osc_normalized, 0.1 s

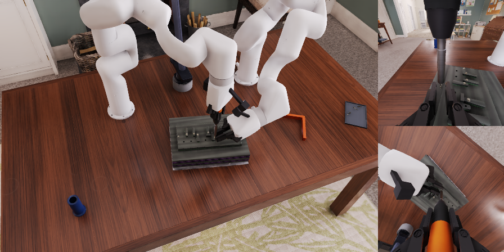R 458 -30 1051, 0 1 -100, 53 -85 0, 30. L 457 -6 903, 0 -97 -26, -100 0 0, 16. Camera 1114 -388 1861, -60 23 -77, 35 94 1

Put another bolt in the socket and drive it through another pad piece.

[0.000, 0.000, 0.000, 0.000, 0.000, 0.000, 1.00, 0.001, 0.040, 0.001, 0.013, -0.005, -0.001, 0.64]
